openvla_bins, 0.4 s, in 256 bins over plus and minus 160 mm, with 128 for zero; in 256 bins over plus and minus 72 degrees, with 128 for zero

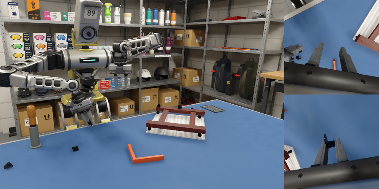R -263 142 1079, 35 91 22, -94 34 10, 18. L -111 -40 1133, -1 96 29, 100 3 -6, 39. Base. Camera 507, 1 -96 -26

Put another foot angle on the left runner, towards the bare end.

159 94 117 105 104 85 34 89 78 94 127 116 125 90 128 128 128
